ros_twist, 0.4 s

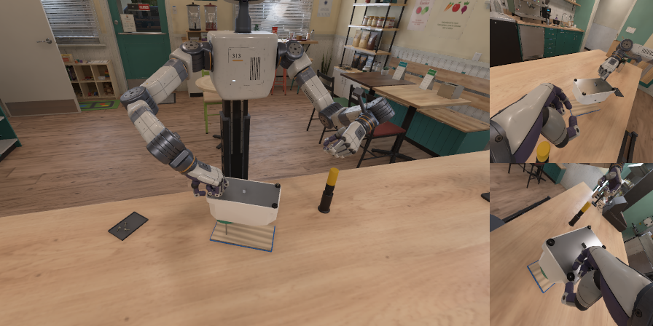R 613 -234 190, 0 0 -100, 0 100 0, 15, tips 17 26 106, 17 68 107, 7 44 74, -10 40 66, -21 40 59. L 570 156 289, -38 -66 -64, -87 50 0, 6, tips 18 -32 106, 18 -62 107, 6 -43 74, -10 -40 66, -21 -39 59. Base. Camera 1192 -284 687, -81 22 -55, 25 97 2

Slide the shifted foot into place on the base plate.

right_twist: {linear: {x: 0.000, y: 0.000, z: 0.000}, angular: {x: 0.00, y: 0.00, z: 0.00}}
right_gripper: {position: 0.008}
right_thumb: {thumb_x: 0.002, thumb_y: 0.013, thumb_z: 0.000}
right_index: {index_x: 0.001, index_y: -0.013, index_z: 0.000}
right_middle: {middle_x: 0.000, middle_y: 0.000, middle_z: 0.000}
right_ring: {ring_x: 0.000, ring_y: 0.000, ring_z: 0.000}
right_little: {little_x: 0.000, little_y: 0.000, little_z: 0.000}
left_twist: {linear: {x: 0.000, y: 0.000, z: 0.000}, angular: {x: 0.00, y: 0.00, z: 0.00}}
left_gripper: {position: 0.006}
left_thumb: {thumb_x: 0.000, thumb_y: 0.000, thumb_z: 0.000}
left_index: {index_x: 0.000, index_y: 0.000, index_z: 0.000}
left_middle: {middle_x: 0.000, middle_y: 0.000, middle_z: 0.000}
left_ring: {ring_x: 0.000, ring_y: 0.000, ring_z: 0.000}
left_little: {little_x: 0.000, little_y: 0.000, little_z: 0.000}
cmd_vel: {linear: {x: 0.000, y: 0.000}, angular: {z: 0.000}}
